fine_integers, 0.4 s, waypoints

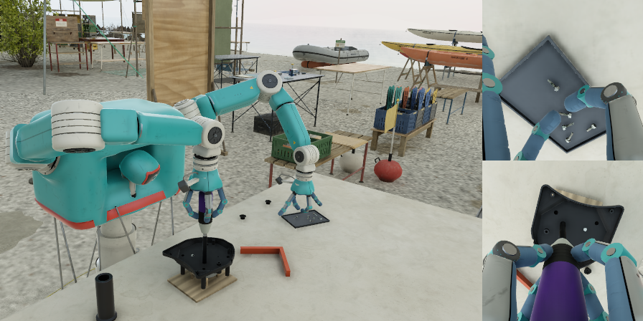R 419 -32 213, 1 1 -100, -80 60 0, 28, tips 0 -22 120, 20 0 119, 0 19 119, -21 0 120. L 401 505 29, 0 -2 -100, -93 36 0, 11, tips 0 12 111, 90 0 114, 0 -12 111, -95 0 110. Base. Camera 1049 -732 675, -57 76 -32, 79 61 5
41950,-3208,21285,-13956,28004,48,2805,0,-2227,12009,2043,0,11924,0,1919,11931,-2086,0,11964,40055,50510,2933,17654,-25843,197,1073,0,1199,11113,9018,0,11368,0,-1214,11075,-9450,0,11013,0,0,0

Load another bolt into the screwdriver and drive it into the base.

41976,-3332,20788,-13984,28038,65,1340,0,176,10605,-1357,-100,9421,-200,-1379,9430,1415,-100,9265,40082,50510,2919,17651,-25840,197,1036,0,1203,11106,9346,0,11069,0,-1225,11071,-9668,0,10798,-1,0,-1
